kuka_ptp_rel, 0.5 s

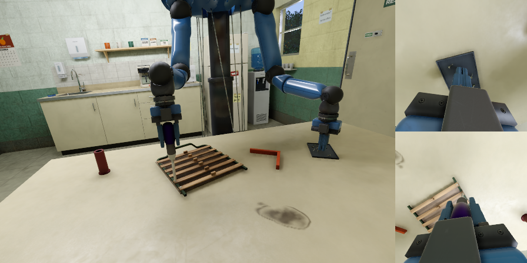R joints 5 29 71 3 -88 -15, 650 -249 177, 19 3 -98, 18 -98 0, 40. L joints 22 12 71 2 -83 -68, 475 371 35, 2 -3 -100, -71 -71 1, 2. Torso joints 775. Base. Camera 1224 -130 412, -94 -4 -33, -2 100 -8

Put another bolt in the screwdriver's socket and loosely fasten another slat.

R: PTP_REL {A1 -0.09, A2 0.00, A3 -0.77, A4 -0.02, A5 0.77, A6 0.04}
R: GRIP(30.0)
L: PTP_REL {A1 -3.45, A2 1.36, A3 0.46, A4 1.30, A5 -7.17, A6 22.33}
L: GRIP(0.0)
